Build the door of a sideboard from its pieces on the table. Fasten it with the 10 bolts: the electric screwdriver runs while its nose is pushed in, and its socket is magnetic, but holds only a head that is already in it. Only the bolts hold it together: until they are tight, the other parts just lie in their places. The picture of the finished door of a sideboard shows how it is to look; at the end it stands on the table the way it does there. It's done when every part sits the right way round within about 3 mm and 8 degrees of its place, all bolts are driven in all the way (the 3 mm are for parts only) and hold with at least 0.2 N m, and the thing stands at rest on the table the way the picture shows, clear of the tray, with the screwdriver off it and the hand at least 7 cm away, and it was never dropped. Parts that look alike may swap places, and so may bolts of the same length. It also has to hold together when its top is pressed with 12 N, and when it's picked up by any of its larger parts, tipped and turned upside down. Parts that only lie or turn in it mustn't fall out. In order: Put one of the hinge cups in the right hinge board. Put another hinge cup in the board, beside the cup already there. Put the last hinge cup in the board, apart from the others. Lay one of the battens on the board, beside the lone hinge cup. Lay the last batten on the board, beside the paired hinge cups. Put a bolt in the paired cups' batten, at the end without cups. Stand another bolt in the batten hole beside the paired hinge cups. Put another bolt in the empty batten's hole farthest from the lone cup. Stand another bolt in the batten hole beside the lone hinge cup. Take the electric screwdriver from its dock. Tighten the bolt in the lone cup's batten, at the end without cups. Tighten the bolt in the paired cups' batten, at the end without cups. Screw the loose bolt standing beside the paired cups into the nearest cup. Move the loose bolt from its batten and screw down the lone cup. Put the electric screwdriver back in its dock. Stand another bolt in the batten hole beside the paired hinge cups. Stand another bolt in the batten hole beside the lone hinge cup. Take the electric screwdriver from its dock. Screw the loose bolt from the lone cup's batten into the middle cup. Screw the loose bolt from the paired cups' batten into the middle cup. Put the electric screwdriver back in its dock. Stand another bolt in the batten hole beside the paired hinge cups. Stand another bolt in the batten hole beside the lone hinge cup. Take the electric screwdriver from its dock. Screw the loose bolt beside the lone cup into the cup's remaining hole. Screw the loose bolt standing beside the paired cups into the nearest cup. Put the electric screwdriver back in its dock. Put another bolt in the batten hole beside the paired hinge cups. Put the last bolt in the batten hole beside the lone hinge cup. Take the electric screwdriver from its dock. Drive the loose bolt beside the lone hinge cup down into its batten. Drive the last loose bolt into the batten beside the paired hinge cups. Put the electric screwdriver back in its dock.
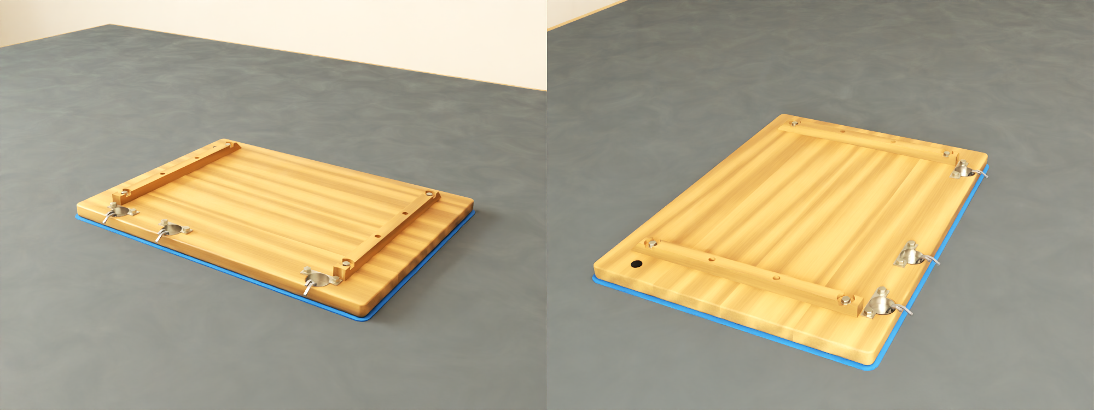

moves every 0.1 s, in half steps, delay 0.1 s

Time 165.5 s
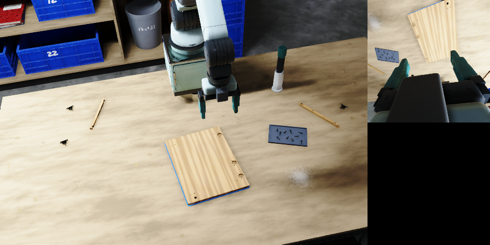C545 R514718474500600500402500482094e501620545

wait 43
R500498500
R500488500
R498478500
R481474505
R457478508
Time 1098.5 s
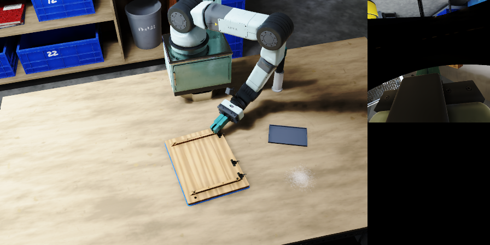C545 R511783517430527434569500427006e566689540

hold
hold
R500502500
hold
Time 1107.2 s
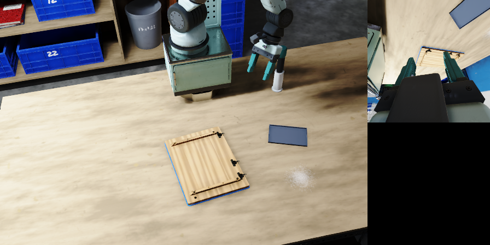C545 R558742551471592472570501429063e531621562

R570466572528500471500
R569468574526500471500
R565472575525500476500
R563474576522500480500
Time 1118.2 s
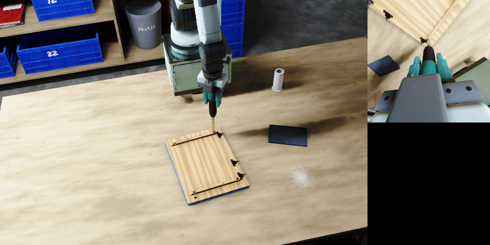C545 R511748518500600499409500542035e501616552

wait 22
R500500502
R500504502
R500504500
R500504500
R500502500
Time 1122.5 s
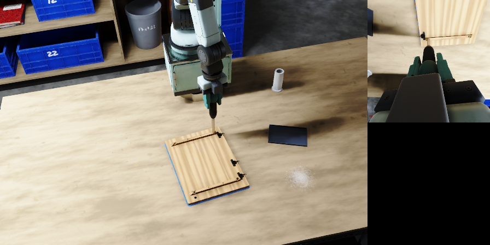C545 R512750518501600500412500453035e494617549

R498500500500460500500
R500500498500466500500
R500500498500480502500
R500500500
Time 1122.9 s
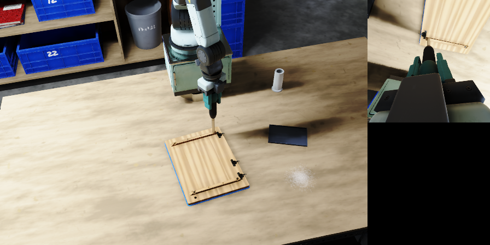C545 R511750518501600500424501435035e492617548

hold
hold
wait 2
Re516500500
hold
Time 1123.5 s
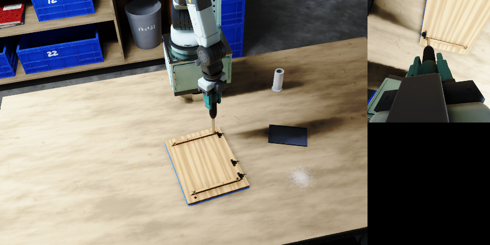C545 R511750518501600500425501434035e492617548

hold
hold
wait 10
R498504500
hold
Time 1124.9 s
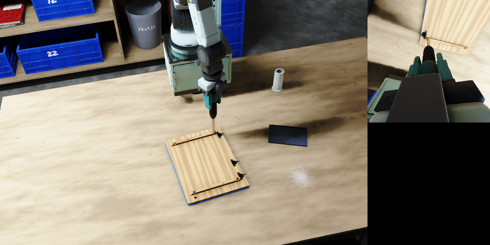C545 R512750518501600500425501434035e494617549

R498506500
hold
hold
R500504500
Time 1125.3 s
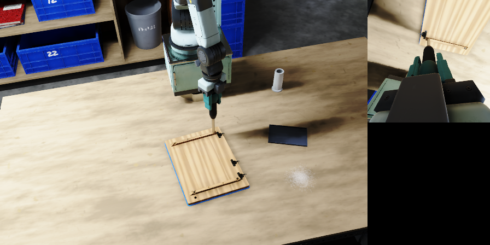C545 R511750518501600500425501434035e494618548

R500506500
hold
hold
R498506500
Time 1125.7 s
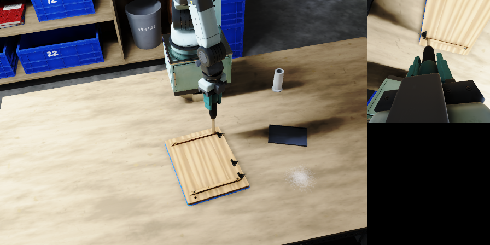C545 R512750518501600500425500434035e494618548

hold
hold
hold
R498506500
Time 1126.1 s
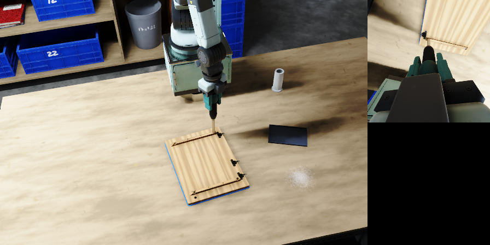C545 R512751518501600500425501434035e494618548

hold
R498506500
hold
R498506500
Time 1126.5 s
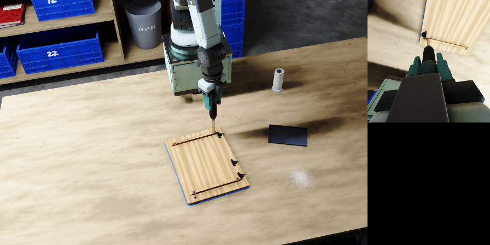C545 R512751518501600500425501434035e494618548

hold
R498506500
hold
R498506500
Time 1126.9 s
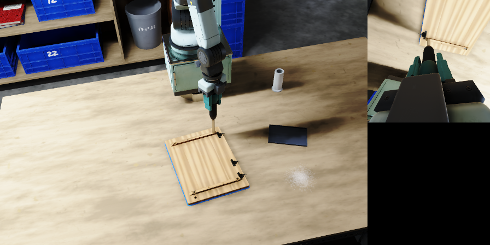C545 R512751518501600500425501434035e494618547

hold
R498506500
hold
R498508500
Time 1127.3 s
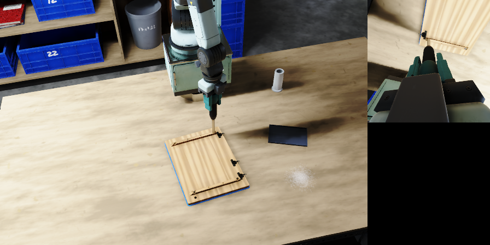C545 R512751518501600500425501434035e494618547

hold
R498506500
hold
hold
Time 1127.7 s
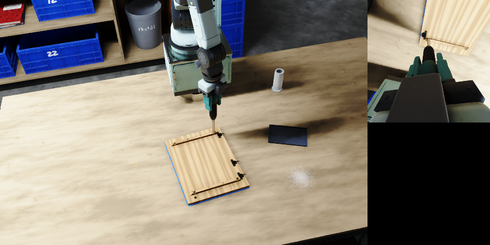C545 R512751518501600500425501434035e494618547

hold
hold
hold
R498506500
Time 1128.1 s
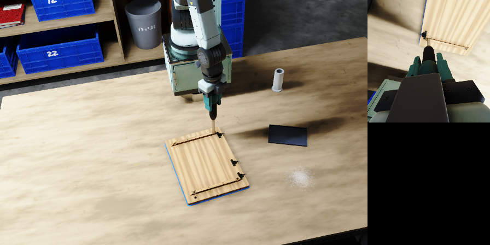C545 R512751518501600500425501434035e494618547

hold
R498506500
hold
R498508500
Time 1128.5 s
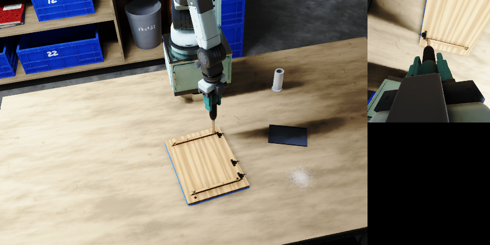C545 R512752518501600500425501434035e494618547

hold
hold
hold
hold
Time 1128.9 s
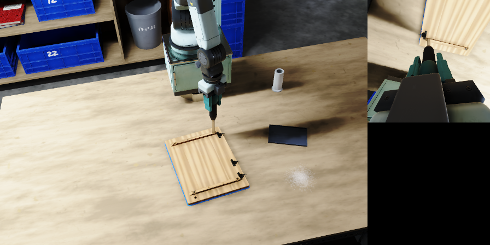C545 R512752518501600500425501434035e494618547

hold
hold
Re522502499
hold
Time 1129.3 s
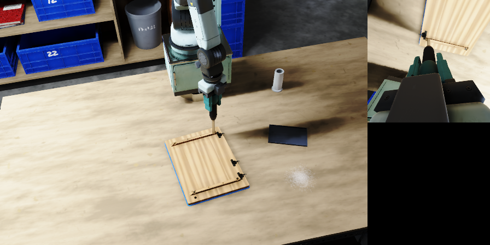C545 R512752518501600500425501434035e494618547

hold
R498504500
hold
hold
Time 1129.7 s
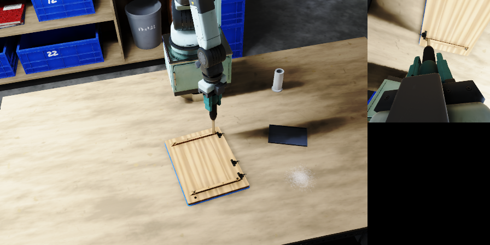C545 R512752518501600500425501434035e496618547

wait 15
R498500500
R498494500500500500500
R498492500
R500490500
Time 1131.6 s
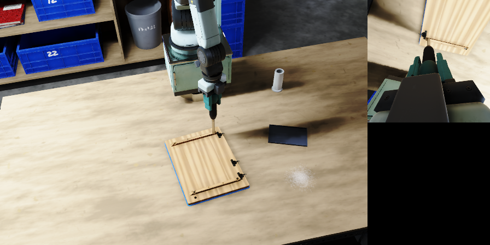C545 R511751518501600500425501434035e496618548

R500486500
R500484500
R501482496
R502478489500502500500
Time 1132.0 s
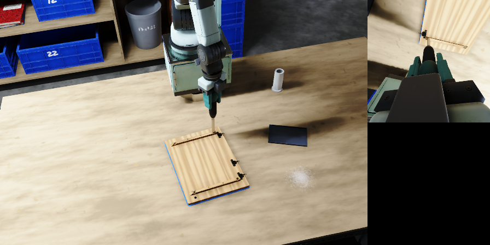C545 R511749518501600500425501434035e495617550

R506476474500514500500
R513476458500528500500
R522478435500542500500
R527482415500552500500
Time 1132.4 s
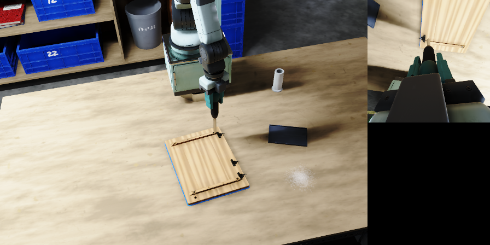C545 R513744512501600500417501445035e495616552

R533486404500560500500
R532492402500562500500
R534498400498562500500
R534504400498560500500
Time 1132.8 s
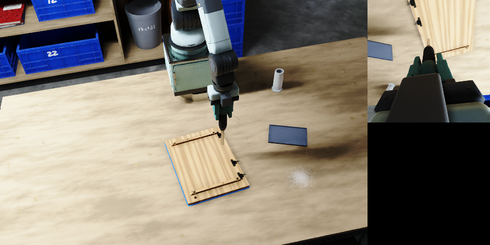C545 R520742492500600500401500485035e500621544

R531506402498556500500
R526508410500552500500
R522510419500546500500
R521512431498540500500
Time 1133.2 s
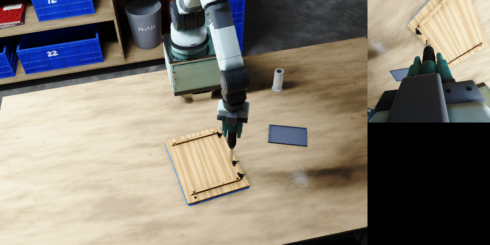C545 R526744472500600501403500526035e508631533

R516514447498526500500
R511516460498514500500
R507514476500506498500
R506508488
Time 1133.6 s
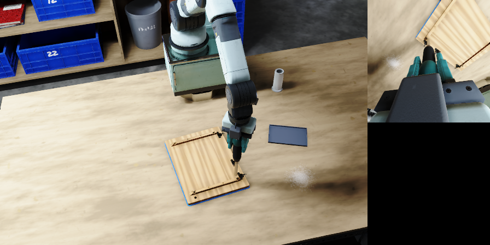C545 R529747461499600500409499541035e512639525

R501504496
hold
hold
hold
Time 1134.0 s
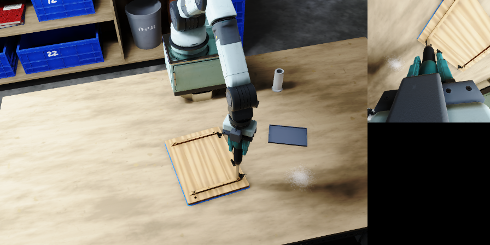C545 R529748460500600500409500542035e512641524

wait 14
R502498500
R502500500
R502502500
R500504500
R500504500
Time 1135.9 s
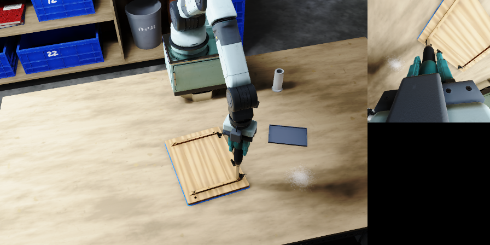C545 R530749460500600500409500542035e513641524

R500504500
R500504500
hold
R500502500500488500500
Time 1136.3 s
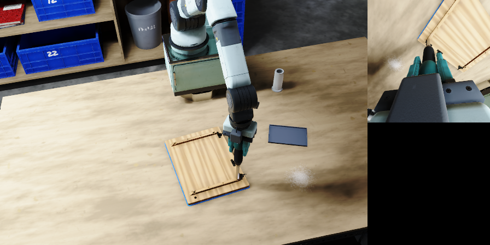C545 R530749460500600500409500542035e513641524

R500500500500474500500
R500500500500464500500
R500500500500460500500
R500500500500460500500
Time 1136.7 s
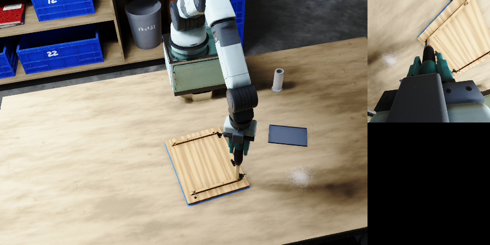C545 R530749460500600500403500524035e511641523

R500500500500460500500
R500500500500462500500
R500500500500460500500
R500500500500460500500
